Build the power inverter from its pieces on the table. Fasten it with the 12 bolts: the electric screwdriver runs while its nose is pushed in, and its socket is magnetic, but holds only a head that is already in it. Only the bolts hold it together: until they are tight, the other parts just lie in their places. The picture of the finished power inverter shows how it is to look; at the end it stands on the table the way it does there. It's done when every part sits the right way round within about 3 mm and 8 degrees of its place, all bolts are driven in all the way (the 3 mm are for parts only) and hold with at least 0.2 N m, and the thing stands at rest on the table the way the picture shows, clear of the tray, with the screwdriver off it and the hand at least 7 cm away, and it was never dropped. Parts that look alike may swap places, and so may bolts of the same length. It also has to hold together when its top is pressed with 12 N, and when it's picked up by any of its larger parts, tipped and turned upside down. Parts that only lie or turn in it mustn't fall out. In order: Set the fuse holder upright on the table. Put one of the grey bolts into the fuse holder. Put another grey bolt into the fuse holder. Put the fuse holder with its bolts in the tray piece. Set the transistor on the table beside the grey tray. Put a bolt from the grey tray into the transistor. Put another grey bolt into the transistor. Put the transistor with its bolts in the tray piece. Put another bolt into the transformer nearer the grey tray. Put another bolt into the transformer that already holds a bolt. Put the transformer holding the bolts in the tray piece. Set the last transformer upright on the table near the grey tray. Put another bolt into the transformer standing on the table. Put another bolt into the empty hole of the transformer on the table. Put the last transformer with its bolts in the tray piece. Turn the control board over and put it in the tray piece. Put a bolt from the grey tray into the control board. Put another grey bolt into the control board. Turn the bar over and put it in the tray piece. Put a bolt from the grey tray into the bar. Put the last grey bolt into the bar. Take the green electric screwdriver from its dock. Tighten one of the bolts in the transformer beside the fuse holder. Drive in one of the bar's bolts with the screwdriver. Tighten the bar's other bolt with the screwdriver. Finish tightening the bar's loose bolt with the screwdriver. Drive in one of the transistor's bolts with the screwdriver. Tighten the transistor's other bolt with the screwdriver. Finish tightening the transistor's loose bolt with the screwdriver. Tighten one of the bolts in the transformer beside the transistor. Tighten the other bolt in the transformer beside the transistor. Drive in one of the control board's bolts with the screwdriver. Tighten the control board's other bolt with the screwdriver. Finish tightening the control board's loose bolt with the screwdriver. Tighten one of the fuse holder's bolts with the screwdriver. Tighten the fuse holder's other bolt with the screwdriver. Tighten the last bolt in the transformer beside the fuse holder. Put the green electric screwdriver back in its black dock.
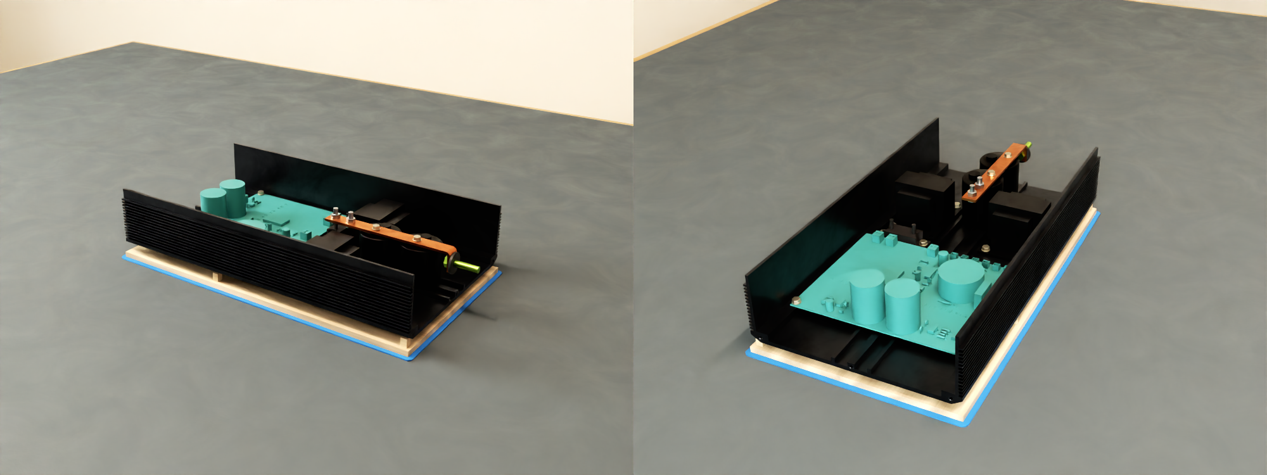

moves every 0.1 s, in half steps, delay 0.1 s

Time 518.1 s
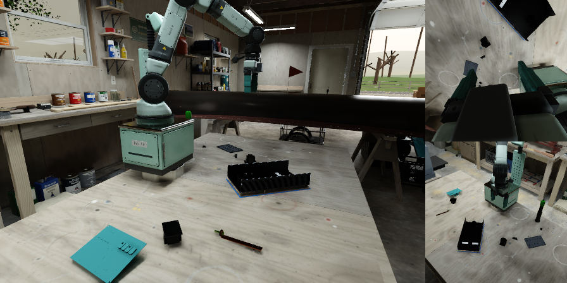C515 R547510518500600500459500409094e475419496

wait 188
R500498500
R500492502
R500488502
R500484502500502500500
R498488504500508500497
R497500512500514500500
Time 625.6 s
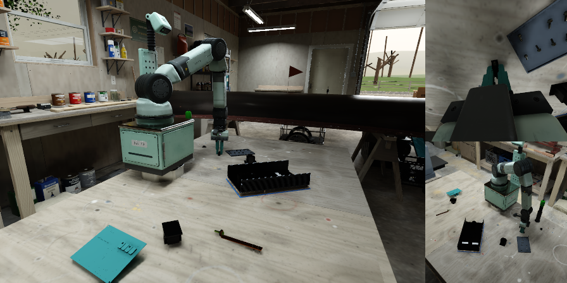C515 R514599564500600500599500489012e504462542

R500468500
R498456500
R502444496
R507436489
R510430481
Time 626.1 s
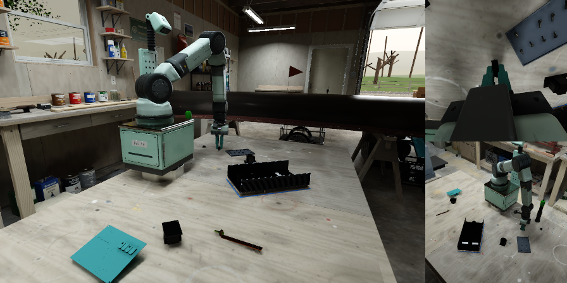C515 R514589564500600500599500489013e502454538

R514430476
R514436476
R510448483
R507464487
R503478494
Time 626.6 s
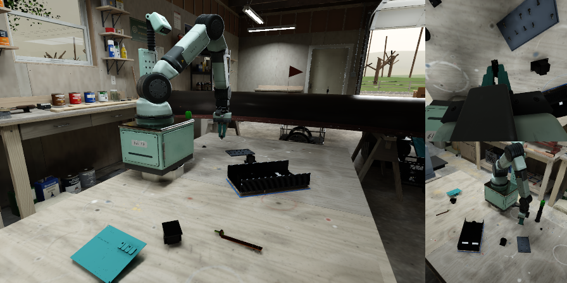C515 R517570558500600500599500489012e499440522

R502490498
hold
hold
R500500500
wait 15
R504500498500502498500
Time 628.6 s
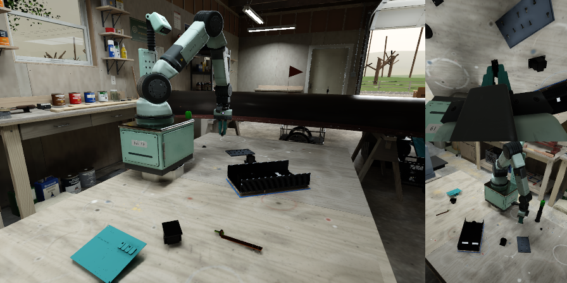C515 R517568557500600500599501489012e498439521

R505500491500508498500
R510500483500516500500
R517502474500524500500
R524506463500534500500
R533508450500544500500
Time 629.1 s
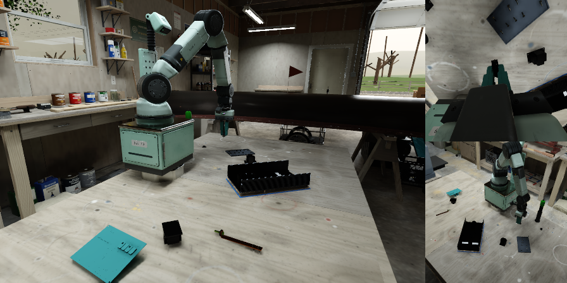C515 R521569552500600500596500471012e499439519

R538508444500552500500
R536508444500554500500
R536508442500554500500
R534508442500554500500
R534508440500554500500
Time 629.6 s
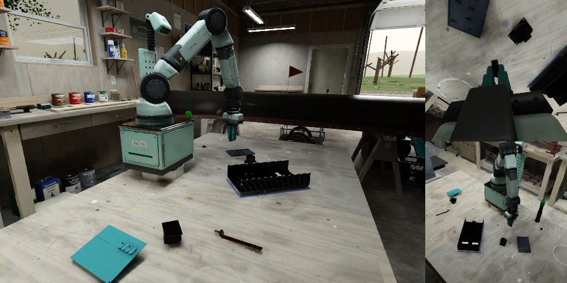C515 R531571536500600500569500428012e503439513

R532508438498554500500
R530510438498554500500
R528512439500552500500
R525512433500554500500
R523510429500554500500
